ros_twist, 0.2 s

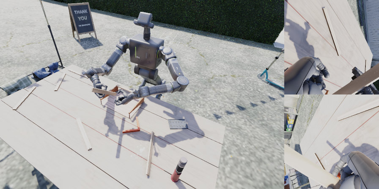R 609 10 258, -4 100 7, 65 8 -75, 12, tips 17 28 107, 17 65 108, 6 45 63, -10 43 56, -22 42 51. L 570 63 224, 0 -100 0, -66 0 75, 28, tips 16 -17 107, 16 -77 108, 6 -43 74, -10 -40 66, -21 -39 59. Base. Camera 1210 611 948, -68 -35 -65, -50 87 5

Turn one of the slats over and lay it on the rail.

right_twist: {linear: {x: -0.005, y: -0.023, z: -0.001}, angular: {x: 0.28, y: 0.02, z: 0.17}}
right_gripper: {position: 0.000}
right_thumb: {thumb_x: 0.000, thumb_y: 0.000, thumb_z: 0.000}
right_index: {index_x: 0.000, index_y: 0.000, index_z: 0.000}
right_middle: {middle_x: 0.000, middle_y: 0.000, middle_z: 0.000}
right_ring: {ring_x: 0.000, ring_y: 0.000, ring_z: 0.000}
right_little: {little_x: 0.000, little_y: 0.000, little_z: 0.000}
left_twist: {linear: {x: -0.001, y: -0.029, z: 0.001}, angular: {x: 0.00, y: 0.00, z: 0.00}}
left_gripper: {position: 0.028}
left_thumb: {thumb_x: 0.000, thumb_y: 0.000, thumb_z: 0.000}
left_index: {index_x: 0.000, index_y: 0.000, index_z: 0.000}
left_middle: {middle_x: 0.000, middle_y: 0.000, middle_z: 0.000}
left_ring: {ring_x: 0.000, ring_y: 0.000, ring_z: 0.000}
left_little: {little_x: 0.000, little_y: 0.000, little_z: 0.000}
cmd_vel: {linear: {x: 0.000, y: 0.000}, angular: {z: 0.00}}
